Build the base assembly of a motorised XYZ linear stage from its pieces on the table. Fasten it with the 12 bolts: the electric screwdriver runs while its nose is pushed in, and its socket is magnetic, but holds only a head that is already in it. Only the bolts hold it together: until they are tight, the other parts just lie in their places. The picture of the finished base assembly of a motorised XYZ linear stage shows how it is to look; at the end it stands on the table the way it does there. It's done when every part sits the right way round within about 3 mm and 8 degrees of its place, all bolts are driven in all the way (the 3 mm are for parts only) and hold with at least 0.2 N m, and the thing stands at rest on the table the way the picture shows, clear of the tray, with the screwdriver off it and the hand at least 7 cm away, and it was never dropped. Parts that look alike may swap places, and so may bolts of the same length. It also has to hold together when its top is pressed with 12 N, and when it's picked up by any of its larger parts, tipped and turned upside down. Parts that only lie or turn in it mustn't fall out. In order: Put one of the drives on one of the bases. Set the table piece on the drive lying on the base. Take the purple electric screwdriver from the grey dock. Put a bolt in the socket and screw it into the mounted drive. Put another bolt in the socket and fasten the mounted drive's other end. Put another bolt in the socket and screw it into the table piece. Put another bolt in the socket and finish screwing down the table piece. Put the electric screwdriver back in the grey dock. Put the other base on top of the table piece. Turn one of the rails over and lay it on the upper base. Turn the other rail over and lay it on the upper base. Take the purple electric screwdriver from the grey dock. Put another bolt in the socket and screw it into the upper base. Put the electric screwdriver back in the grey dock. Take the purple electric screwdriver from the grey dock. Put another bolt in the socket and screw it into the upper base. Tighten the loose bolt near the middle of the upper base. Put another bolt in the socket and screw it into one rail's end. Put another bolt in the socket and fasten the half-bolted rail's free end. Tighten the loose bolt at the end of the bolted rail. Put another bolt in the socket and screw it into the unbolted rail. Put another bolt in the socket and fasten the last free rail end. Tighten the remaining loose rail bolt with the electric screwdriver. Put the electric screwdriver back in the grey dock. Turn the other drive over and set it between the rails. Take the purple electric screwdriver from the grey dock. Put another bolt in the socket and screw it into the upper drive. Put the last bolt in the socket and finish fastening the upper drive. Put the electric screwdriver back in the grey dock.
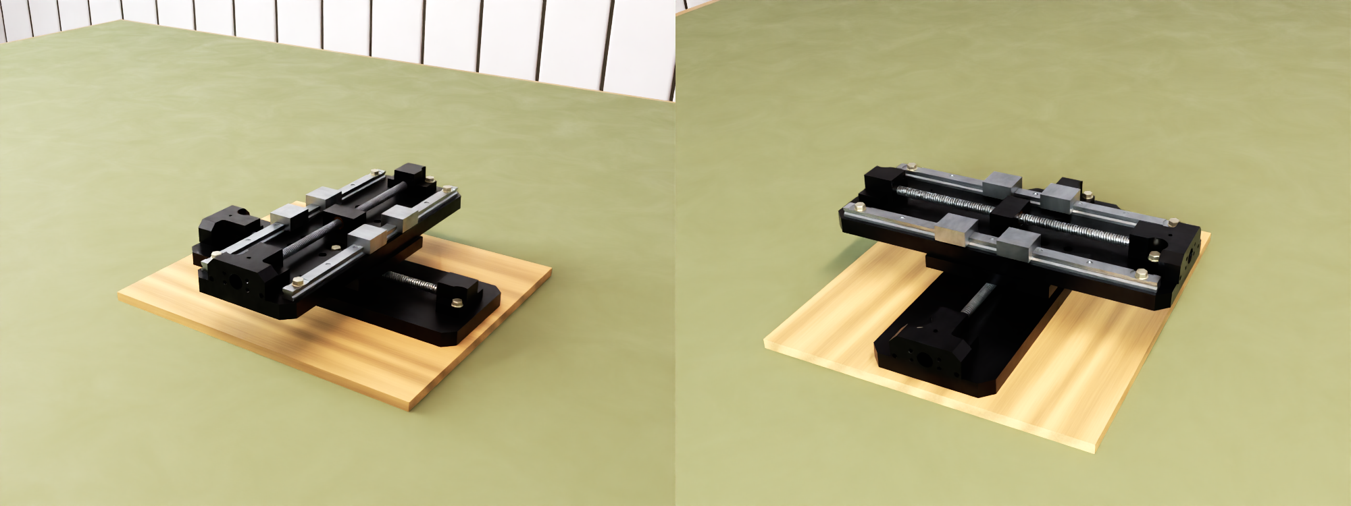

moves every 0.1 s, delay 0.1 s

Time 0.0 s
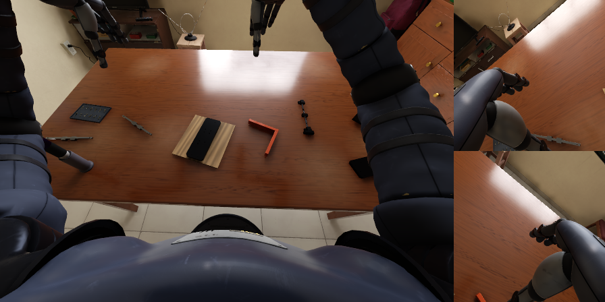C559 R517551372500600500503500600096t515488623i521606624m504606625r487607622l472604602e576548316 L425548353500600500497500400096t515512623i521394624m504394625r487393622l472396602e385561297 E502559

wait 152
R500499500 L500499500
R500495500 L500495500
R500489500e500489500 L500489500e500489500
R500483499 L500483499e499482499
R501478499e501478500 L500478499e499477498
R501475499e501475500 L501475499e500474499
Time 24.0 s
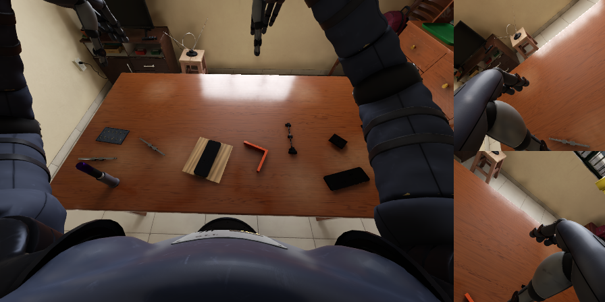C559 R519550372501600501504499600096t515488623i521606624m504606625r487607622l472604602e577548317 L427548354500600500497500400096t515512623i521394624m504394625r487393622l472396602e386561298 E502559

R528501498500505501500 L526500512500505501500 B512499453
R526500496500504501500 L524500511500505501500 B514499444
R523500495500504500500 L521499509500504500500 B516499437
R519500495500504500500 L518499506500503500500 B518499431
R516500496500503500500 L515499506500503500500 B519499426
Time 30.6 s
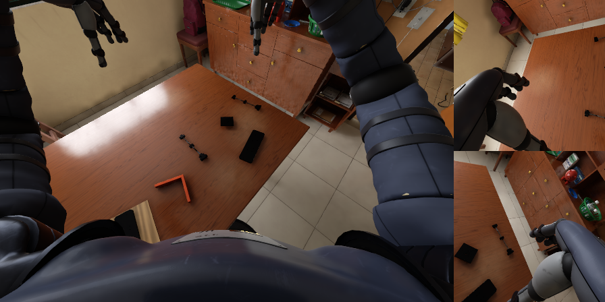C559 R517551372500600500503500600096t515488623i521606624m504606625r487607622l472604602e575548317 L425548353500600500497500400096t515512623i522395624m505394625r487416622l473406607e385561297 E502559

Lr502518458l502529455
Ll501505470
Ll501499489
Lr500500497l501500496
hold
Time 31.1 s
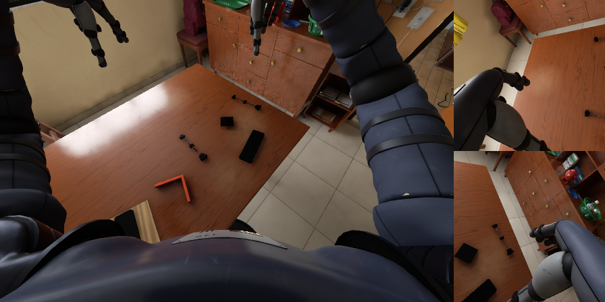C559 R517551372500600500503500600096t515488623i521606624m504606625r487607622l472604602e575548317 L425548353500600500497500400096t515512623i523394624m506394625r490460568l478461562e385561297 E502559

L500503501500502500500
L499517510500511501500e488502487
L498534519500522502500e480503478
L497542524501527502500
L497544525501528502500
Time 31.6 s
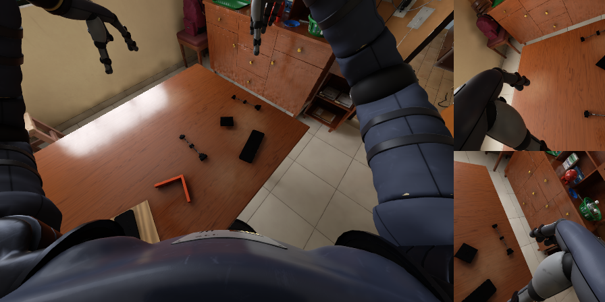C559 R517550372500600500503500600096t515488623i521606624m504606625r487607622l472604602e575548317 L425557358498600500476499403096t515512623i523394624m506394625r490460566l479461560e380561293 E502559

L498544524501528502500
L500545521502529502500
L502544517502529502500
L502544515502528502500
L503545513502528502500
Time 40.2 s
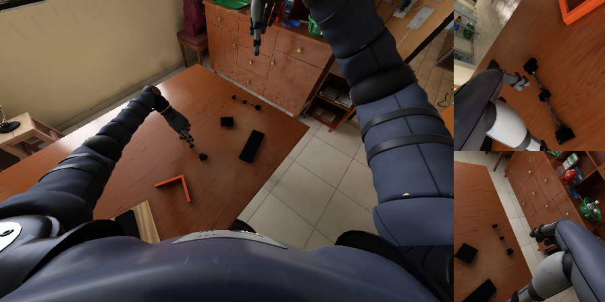C559 R517551372500600500503500600096t515488623i521606624m504606625r487607622l472604602e575549317 L442652366513598516429498570096t515512623i523394624m506394625r490460566l479461560e410591302 E502559

L502526498
L502524499
L501517500500501500500
L500512500
L500510500
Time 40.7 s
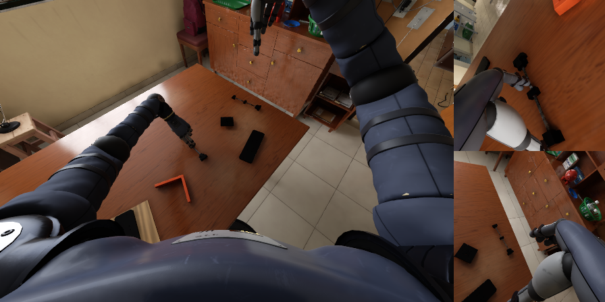C559 R517551372500600500503500600096t515488623i521606624m504606625r487607622l472604602e575549317 L443662365513598516429498570096t515512623i523394624m506394625r490460566l479461560e415592304 E502559

L500510500
L500509500
hold
L500502500
Li500501500
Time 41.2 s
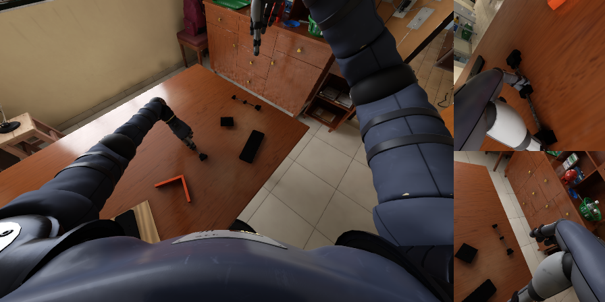C559 R517551372500600500503500600096t515488623i521606624m504606625r487607622l472604602e575549317 L443667365513598516430498571096t515512623i524394624m506393625r490460566l479461560e419592305 E502559

hold
hold
Li500501501
Li500502501m501500500
hold
hold
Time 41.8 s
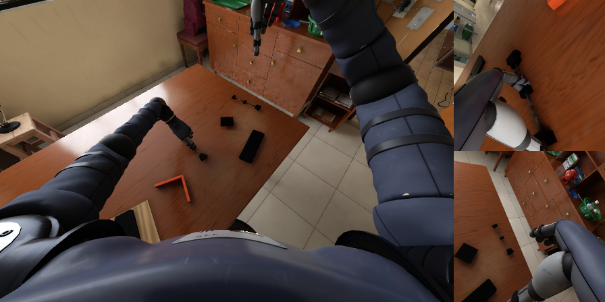C559 R517551372500600500503500600096t515488623i521606624m504606625r487607622l472604602e575549317 L443667365514598516430498571096t515512623i524394624m506394625r490460566l479461560e419592305 E502559

hold
Lm501500501
hold
Li500502500
hold
Li500504502
Lt500491502i499507502m500505500r500500499l500500499
Lt500484504i499510503m500509501r500500497l501500497
Lt500480504i499514503m500511501
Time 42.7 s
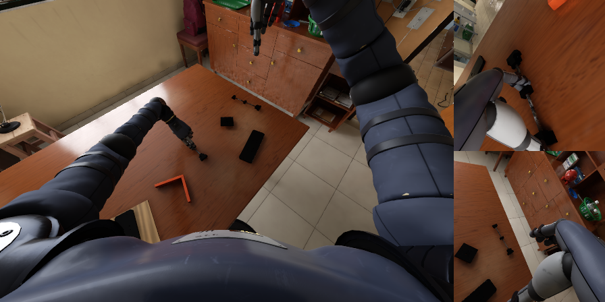C559 R517551372500600500503500600096t515488623i521606624m504606625r487607622l472604602e575549317 L443667365514598516430499571096t515510624i524395624m506395626r490460565l479461559e419592306 E502559

Lt500480504i499515504r500500497l501500497
Lt501470504i499520504m500514501r500500497l501500497
Lt501468503m500515500
Lt501466503i499523503m500516500r500500497l500500498
Lr500499497l500500498
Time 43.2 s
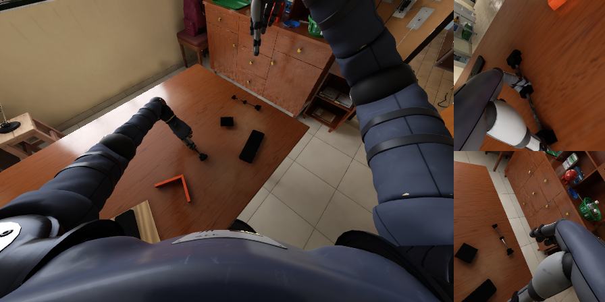C559 R517551372500600500503500600096t515488623i521606624m504606625r487607622l472604602e575549317 L443666365513598516430498571096t515508624i524396625m506398626r490461561l479461555e419592306 E502559

Ll500500498
Lr500499498l500499498
Lm500516500
Lr500499499l500499499
Ll500499499
Lr499499499
Lr499499499l500499499
Ll500499499
Lr500498499
hold
Li498522503
L499500501t501467503
L500496501
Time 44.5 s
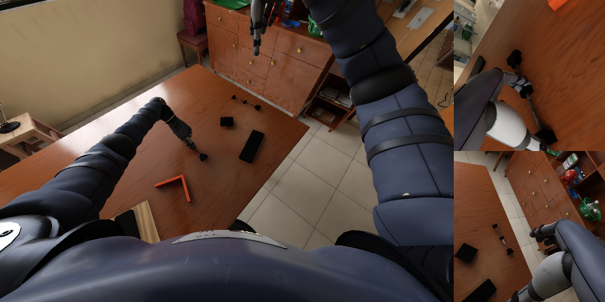C559 R517551372500600500503500600096t515488623i521606624m504606625r487607622l472604602e575549317 L443666365514598516430498571096t515508624i524397625m506398626r490457556l478458551e419592306 E502559

L500489501
L500483500
L499482499
L500486499
L500491500
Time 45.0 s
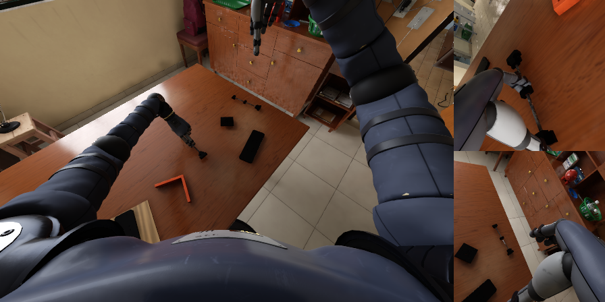C559 R517551372500600500503500600096t515488623i521606624m504606625r487607622l472604602e575548317 L443661365513598516430497571096t515509624i524398625m506398626r490457556l478458551e414592303 E502559

hold
L500499500
hold
hold
hold
hold
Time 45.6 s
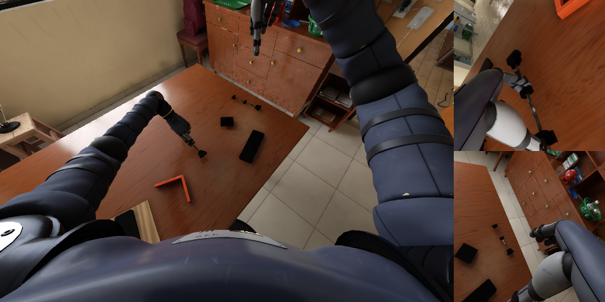C559 R517551372500600500503500600096t515488623i521606624m504606625r487607622l472604602e575548317 L443659365513598516430498571096t515509624i524398625m506398626r490457556l478458551e413592303 E502559

Lt500467503m501516500
hold
hold
Lt501467503
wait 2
Li498520502
hold
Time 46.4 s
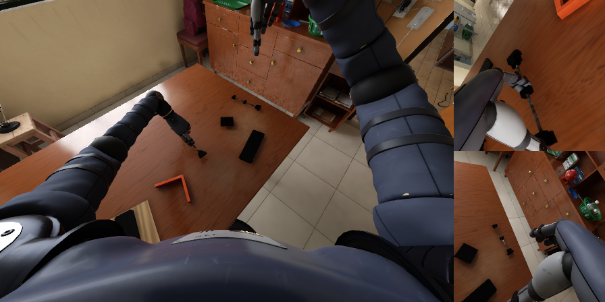C559 R517551372500600500503500600096t515488623i521606624m504606625r487607622l472604602e575549317 L443659365513598516430498571096t514509624i524398625m506398626r490457556l478458551e413592303 E502559

Lt502467503
hold
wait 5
Lm500515501
hold
hold
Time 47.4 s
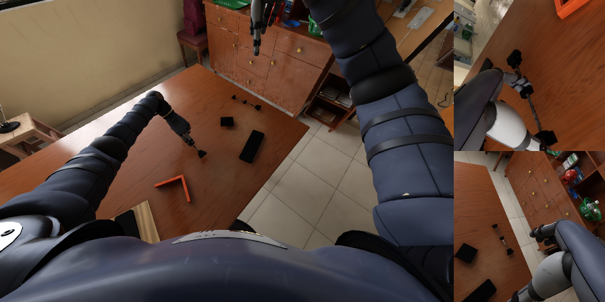C559 R517551372500600500503500600096t515488623i521606624m504606625r487607622l472604602e575549317 L443659365513598516430498571096t515509624i524399625m506399626r490457556l478458551e413592303 E502559

hold
hold
hold
Lt502467504
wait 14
Li499519503
hold
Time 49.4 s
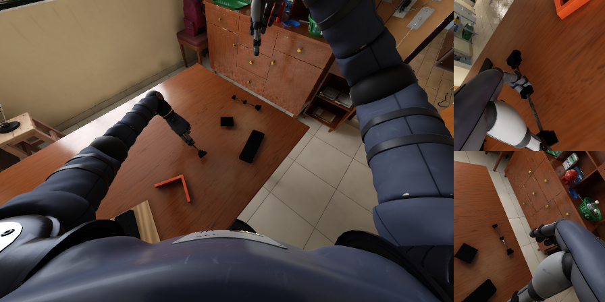C559 R517551372500600500503500600096t515488623i521606624m504606625r487607622l472604602e575549317 L443659365513598516430498571096t515510624i524399625m506399626r490457556l478458551e413592303 E502559

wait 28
Lt502467504
hold
hold
hold
hold
hold
hold
hold
hold
hold
hold
hold
hold
hold
Lt501467504
hold
hold
hold
hold
hold
hold
hold
hold
hold
hold
hold
hold
hold
hold
Lt500467504
hold
hold
hold
hold
Lt501468504
hold
hold
hold
Lt502467504
hold
hold
Li498520503
hold
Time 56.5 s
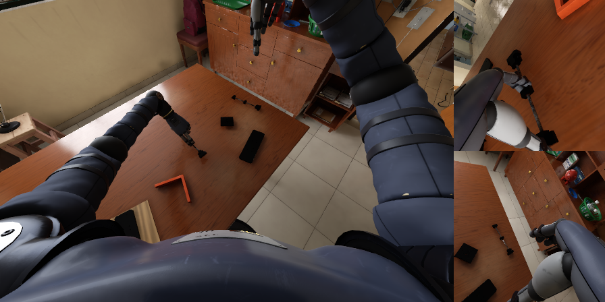C559 R517551372500600500503500600096t515488623i521606624m504606625r487607622l472604602e575549317 L443659365513598516430498571096t515510624i524399625m506399626r490457556l478458551e413592303 E502559

hold
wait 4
L500495500
L501488500
L501486500
L500490499
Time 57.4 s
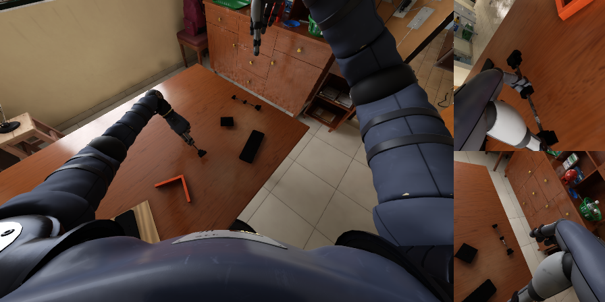C559 R517551372500600500503500600096t515488623i521606624m504606625r487607622l472604602e575549317 L443656365513598516430497571096t515510624i524399625m506399626r490457556l478458551e412592303 E502559

L500495499
L500498499
hold
Lm500515500
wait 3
R498500500 L499499500i498519502 B497500505
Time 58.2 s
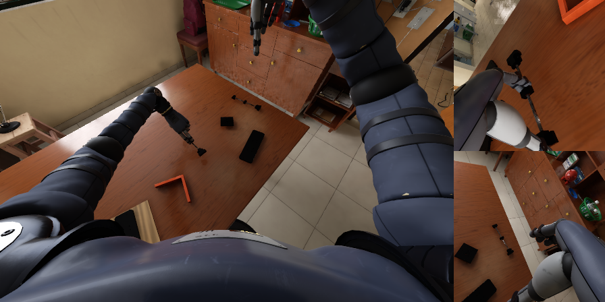C559 R517551372500600500503500600096t515488623i521606624m504606625r487607622l472604602e575549317 L443654365513598516430498571096t515510624i524399625m506399626r490457556l478458551e411592302 E502559

R492500501500499500500 L493499497500498500500e491499497 B489500516
R481499500500496500500 L482499492500496500500 B478499532
R469497498501494500500 L471499486500495499500 B468499546
R462496495501494499500 L466498482501494499500t501468504 B460498558
R466497496501495499500 L469498483501494499500 B454497566
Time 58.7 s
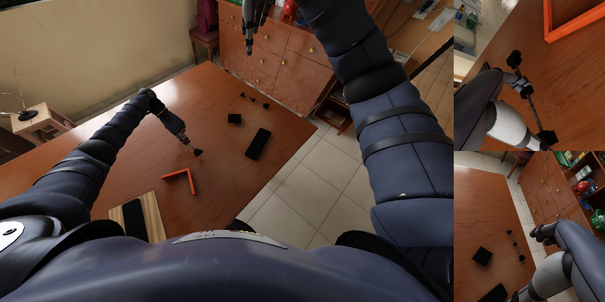C559 R510551372500600499498501600096t515488623i521606624m504606625r487607622l472604602e569548316 L436654362512598516426498568096t515510624i524399625m506399626r490457556l478458551e404592297 E502559

R473499498501495500500 L475498487500495500500 B450497572
R483499500 L485498491500497500500 B448497572
R493499500500498501500 L494498495500498500500 B449497572
R500499499 B452497568
R505500499500501500500 L505500502500501500500 B457497560
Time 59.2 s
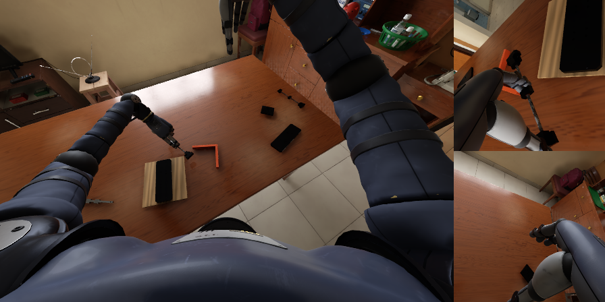C559 R498551373500600500491500600096t515488623i521606624m504606625r487607622l472604602e561546319 L425654357511598518421498562096t515510624i524399625m506399626r490457556l478458551e396593291 E502559

R515501501500503500500 L513501507499503500500 B465498550
R524502502500504500500 L521500511499504500500t500468503 B474499537
R533502503500505501500 L529500514500505501500 B483499522
R537502502499506501500 L533500515500506501500
R535501500499506500500 L532500514499506500500
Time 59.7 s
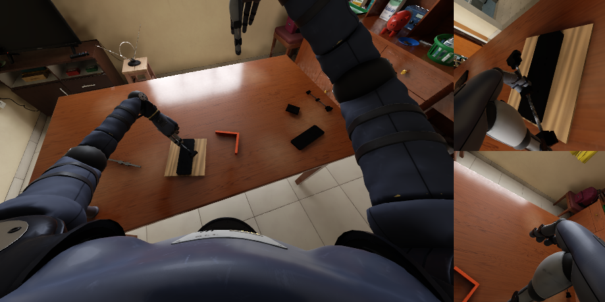C559 R504550373501600501495499600096t515488623i521606624m504606625r487607622l472604602e567548319 L431653361512598518424498565095t515509624i524399625m506399626r490457556l478458551e402593296 E502559

R526501500500504500500 L525500511499505500500t501468503
R514501499500502500500 L513501506
R504499497 L504499501
hold
hold
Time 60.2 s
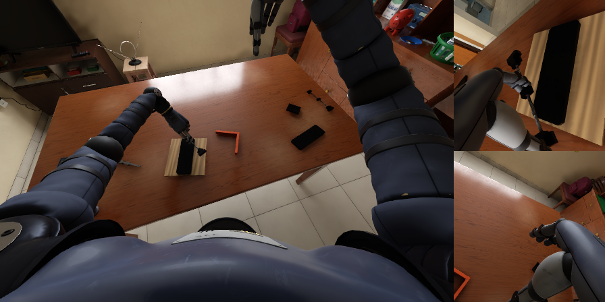C559 R517551372500600500503500600096t515488623i521606624m504606625r487607622l472604602e574549317 L443654365513598516429498571095t515509624i524399625m506399626r490457556l478458551e411591302 E502559

hold
L501500501
hold
hold
hold
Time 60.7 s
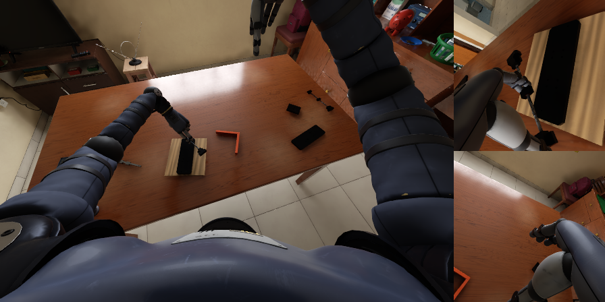C559 R517551372500600500503500600096t515488623i521606624m504606625r487607622l472604602e574549317 L443654365513598516429498571095t515509624i524399625m506399626r490457556l478458551e411591302 E502559

hold
hold
hold
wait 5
Lt501468504i499519503
hold
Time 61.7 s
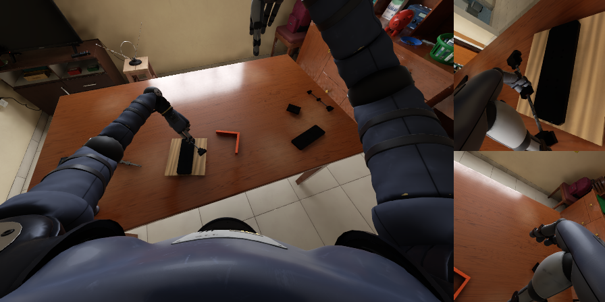C559 R517551372500600500503500600096t515488623i521606624m504606625r487607622l472604602e574549317 L443654365513598516429498571095t515509624i524399625m506399626r490457556l478458551e411591302 E502559

hold
hold
Lm499515500
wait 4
L500499499500499500500
L501495494500489500500
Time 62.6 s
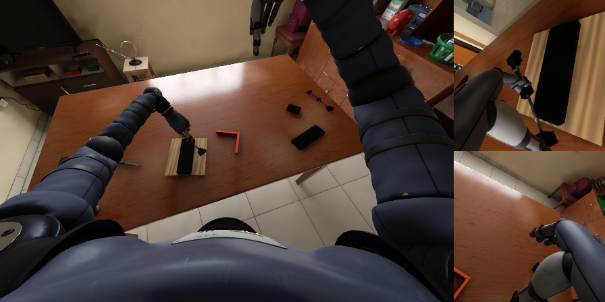C559 R517551372500600500503500600096t515488623i521606624m504606625r487607622l472604602e574549317 L443654365513598516429498571096t515510624i524399625m506399626r490457556l478458551e411591302 E502559

L501490489500478500500t502468503
L501488485500472500500
L501488485500471499500
L502490486500471499500m500515500
L503491486500470500500
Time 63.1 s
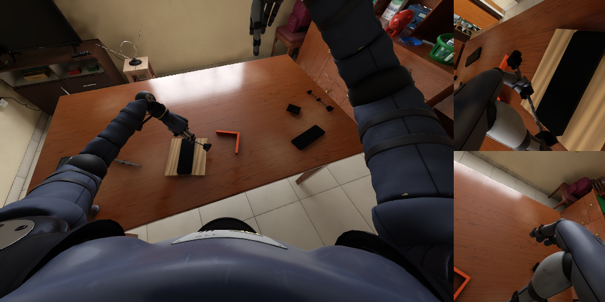C559 R517551372500600500503500600096t515488623i521606624m504606625r487607622l472604602e575549317 L443649360506598520408497539095t515509624i524399625m506399626r490457556l478458551e398597289 E502559

L503493486500470500500
L503494486500471499500
L503496486500471499500
L503497486500471499500
L503498487500471499500
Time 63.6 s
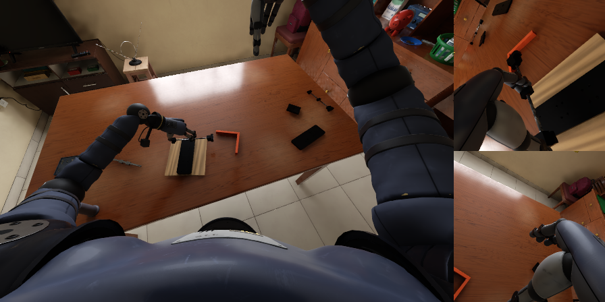C559 R517551372500600500503500600096t515488623i521606624m504606625r487607622l472604602e575549317 L444646353494598520401497486095t515509624i524399625m506399626r490457556l478458551e388600273 E502559

L502499487499471500500
L502501487499471500500
L503501487500471500500
L503503487500471500500
L502504487500470500500t501468503
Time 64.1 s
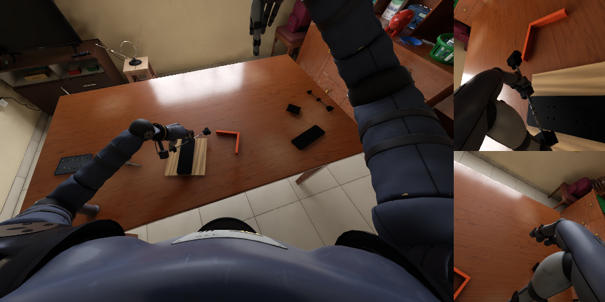C559 R517551372500600500503500600096t515488623i521606624m504606625r487607622l472604602e575549317 L445646345485598514422497437095t515509624i524399625m506399626r490457556l478458551e386604262 E502559

L502506487500470500500
L503507488500471500500
L502508488500471500500
L502510488500471501500
L502514488500472501500t500468503
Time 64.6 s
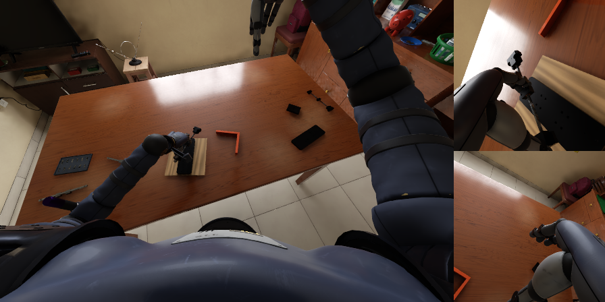C559 R517551372500600500503500600096t515488623i521606624m504606625r487607622l472604602e574549317 L446649338481598504466498406095t515509624i524399625m506399626r490457556l478458551e396615253 E502559

L502518490500475501500
L501519493500484500500
L501518496499494500500
L500513499
L500508500500500501500
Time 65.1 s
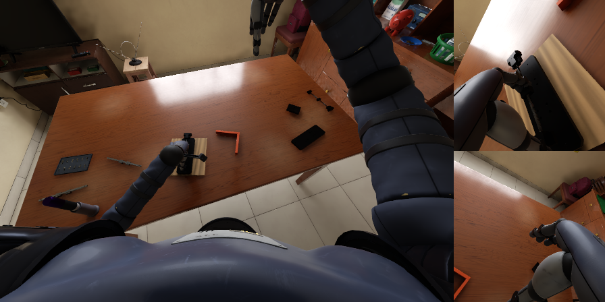C559 R517551372500600500503500600096t515488623i521606624m504606625r487607622l472604602e574549317 L447658334480598497502497400095t515509624i524399625m506399626r490457556l478458551e408623248 E502559

hold
hold
hold
hold
hold
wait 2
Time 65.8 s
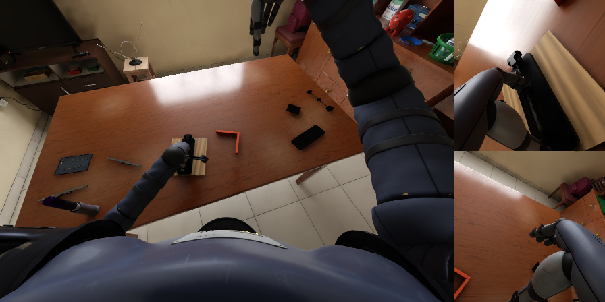C559 R517551372500600500503500600096t515488623i521606624m504606625r487607622l472604602e574549317 L447660334480598497502497400095t515509624i524399625m506399626r490457556l478458551e409623247 E502559

hold
Li498519502
hold
Lm501515500
Lt501468504
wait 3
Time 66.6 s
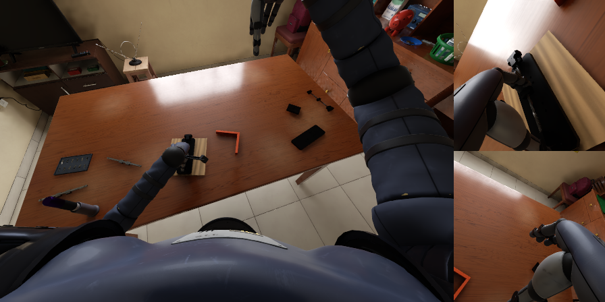C559 R517551372500600500503500600096t515488623i521606624m504606625r487607622l472604602e574549317 L447660334480598497502497400095t514510624i524400625m506399626r490457556l478458551e409623247 E502559

Lt502468504
hold
Lm500515501
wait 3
Li499518503
hold
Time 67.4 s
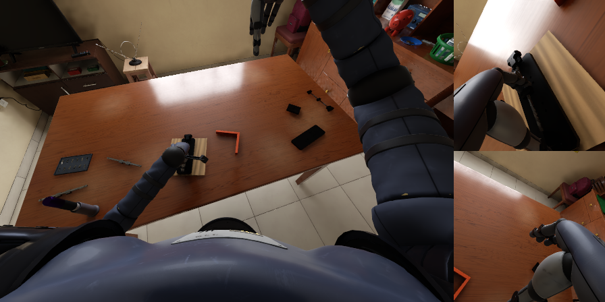C559 R517551372500600500503500600096t515488623i521606624m504606625r487607622l472604602e574549317 L447660334480598497502497400095t515510624i524400625m506400627r490457556l478458551e409623247 E502559

hold
hold
Li498518502
hold
hold
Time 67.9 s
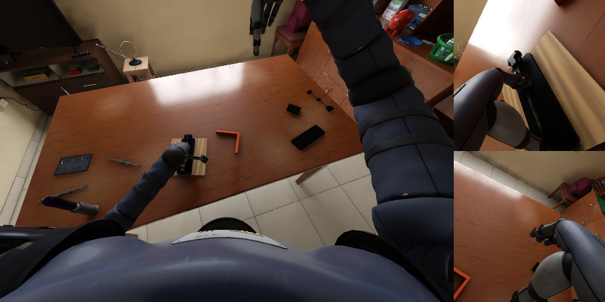C559 R517551372500600500503500600096t515488623i521606624m504606625r487607622l472604602e574549317 L447660334480598497502497400095t515510624i524400625m506400627r490457556l478458551e409623247 E502559

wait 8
Lt501467504
hold
hold
L500501499501500500500
L500502497
L500503496501499500500m499514500
L500503496
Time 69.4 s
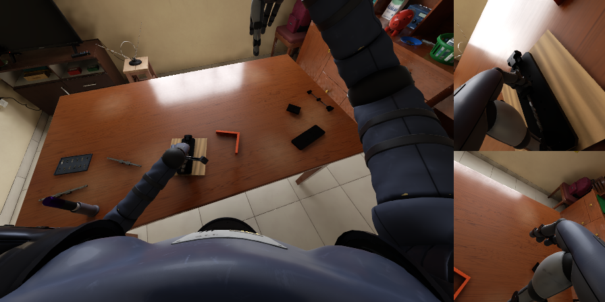C559 R517551372500600500503500600096t515488623i521606624m504606625r487607622l472604602e574549317 L447660333480598497502497400095t515510624i524400625m506400627r490457556l478458551e408623246 E502559

L500503497
hold
hold
Li500518503
hold
Lt500467504
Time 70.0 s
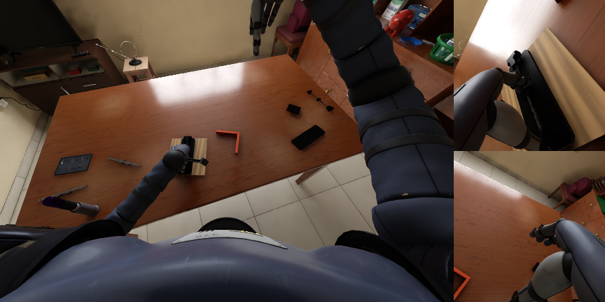C559 R517551372500600500503500600096t515488623i521606624m504606625r487607622l472604602e574549317 L447661332480598497502498400095t515510624i523399625m505400627r490457556l478458551e408623245 E502559

L500500500i499518502
L500501500
L500503500
L500504500t501467504m500514500
hold
